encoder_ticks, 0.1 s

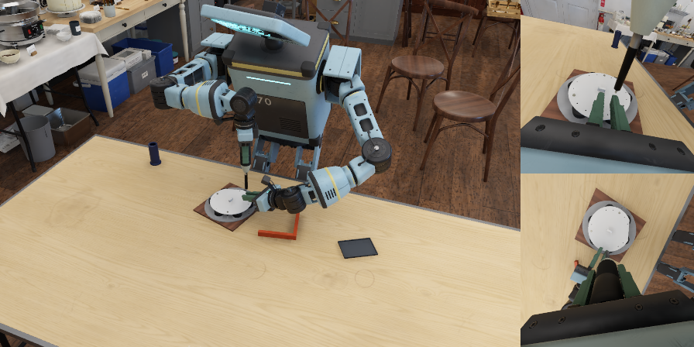R joints 114 12 -83 102 -88 97 -27, 417 14 236, -1 -1 -100, -89 -45 1, 38. L joints 85 38 -93 90 -34 45 -98, 428 24 73, -24 -90 -36, -97 26 -1, 12. Torso joints 429. Base. Camera 1605 540 1090, -76 -30 -58, -37 93 0
3348,2180,1104,3205,1044,3153,1744,38,3016,2485,988,3078,1661,2559,932,12,429,0,0,2048

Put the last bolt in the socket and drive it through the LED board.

3341,2188,1100,3232,1039,3148,1762,20,3089,2440,909,3092,1579,2490,1044,12,429,0,0,2048
